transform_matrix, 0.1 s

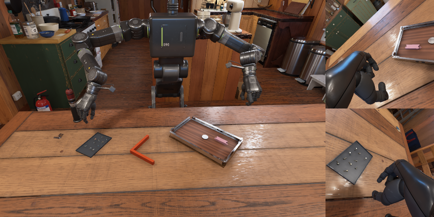R 459 -464 83, -6 -13 -99, 89 -46 1, 12, tips 15 28 125, 15 66 126, 6 43 74, -10 40 66, -21 39 60. L 475 328 163, 0 0 -100, -100 1 0, 19, tips 17 -23 106, 17 -71 107, 6 -44 74, -10 -40 66, -21 -39 60. Base. Camera 1267 -136 658, -84 5 -54, 6 100 0
right matrix: 0.457 0.888 -0.059 0.459 0.879 -0.461 -0.126 -0.464 -0.140 0.005 -0.990 0.083; gripper: 0.012; thumb: 0.015 0.028 0.125; index: 0.015 0.066 0.126; middle: 0.006 0.043 0.074; ring: -0.010 0.040 0.066; little: -0.021 0.039 0.060
left matrix: -0.010 -1.000 0.000 0.475 -1.000 0.010 0.001 0.328 -0.001 0.000 -1.000 0.163; gripper: 0.019; thumb: 0.017 -0.023 0.106; index: 0.017 -0.071 0.107; middle: 0.006 -0.044 0.074; ring: -0.010 -0.040 0.066; little: -0.021 -0.039 0.060
base: 0.000 0.000 0.000

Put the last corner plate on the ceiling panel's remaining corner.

right matrix: 0.600 0.797 -0.065 0.462 0.791 -0.603 -0.100 -0.486 -0.119 0.009 -0.993 0.079; thumb: 0.015 0.027 0.125; index: 0.015 0.065 0.126; middle: 0.006 0.044 0.074; ring: -0.010 0.040 0.065
left matrix: -0.010 -1.000 0.000 0.475 -1.000 0.010 0.000 0.328 0.000 0.000 -1.000 0.163; ring: -0.010 -0.041 0.066
